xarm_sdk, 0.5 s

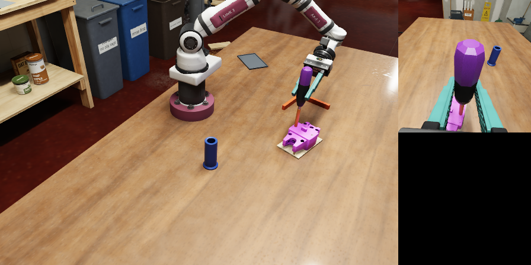R 397 19 946, -8 -86 -50, -100 10 0, 32. Camera 630 -968 1528, -42 68 -61, 85 53 0
arm.set_servo_cartesian([396.6, 18.6, 945.7, -179.8, -60.3, -95.7])
arm.set_gripper_position(342)

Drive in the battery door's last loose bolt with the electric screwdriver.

arm.set_servo_cartesian([393.8, -5.7, 944.2, -179.8, -49.7, -95.9])
arm.set_gripper_position(5)
